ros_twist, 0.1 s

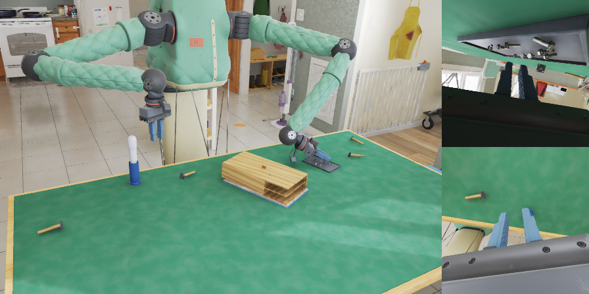R 613 -405 231, 0 1 -100, 40 -92 -1, 24. L 709 361 33, 46 75 -47, -86 52 0, 12. Base. Camera 1829 -774 766, -81 42 -42, 45 89 2

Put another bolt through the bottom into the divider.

right_twist: {linear: {x: 0.000, y: 0.000, z: 0.000}, angular: {x: 0.00, y: 0.00, z: 0.00}}
right_gripper: {position: 0.024}
left_twist: {linear: {x: 0.005, y: 0.012, z: -0.009}, angular: {x: 0.00, y: 0.00, z: 0.00}}
left_gripper: {position: 0.012}
cmd_vel: {linear: {x: 0.000, y: 0.000}, angular: {z: 0.00}}
